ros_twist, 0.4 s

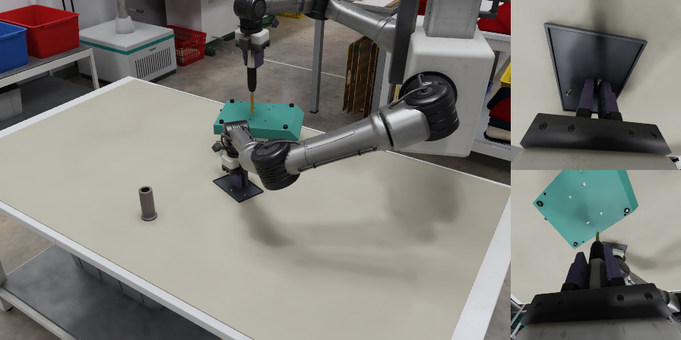R 527 -182 351, -4 -10 -99, -92 38 0, 28. L 536 10 16, -6 5 -100, -69 -72 0, 12. Base. Camera 229 1299 899, 17 -83 -53, -98 -19 -1

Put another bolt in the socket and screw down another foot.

right_twist: {linear: {x: 0.000, y: 0.000, z: 0.000}, angular: {x: 0.00, y: 0.00, z: 0.00}}
right_gripper: {position: 0.000}
left_twist: {linear: {x: -0.001, y: 0.001, z: 0.001}, angular: {x: 0.00, y: 0.00, z: 0.00}}
left_gripper: {position: 0.006}
cmd_vel: {linear: {x: 0.000, y: 0.000}, angular: {z: 0.000}}
